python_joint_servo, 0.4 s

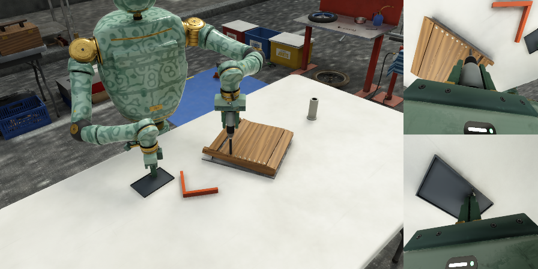R joints 43 21 -52 97 86 -128 25, 445 -114 17, 0 0 -100, -96 28 0, 2. L joints 81 35 -67 93 123 -129 70, 525 189 201, 0 0 -100, -50 -87 0, 36. Torso joints 304. Base. Camera 1468 -292 893, -77 30 -57, 40 92 -6
right.servo_j([0.752, 0.362, -0.916, 1.699, 1.492, -2.236, 0.440])
right.gripper.move(0.002)
left.servo_j([1.411, 0.611, -1.168, 1.622, 2.143, -2.259, 1.224])
left.gripper.move(0.036)
torso.move(0.304)
base.move(0.000, 0.000, 0.000)

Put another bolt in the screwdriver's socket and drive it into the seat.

right.servo_j([0.762, 0.383, -0.848, 1.747, 1.576, -2.194, 0.648])
right.gripper.move(0.000)
left.servo_j([1.400, 0.610, -1.164, 1.621, 2.126, -2.251, 1.217])
left.gripper.move(0.026)
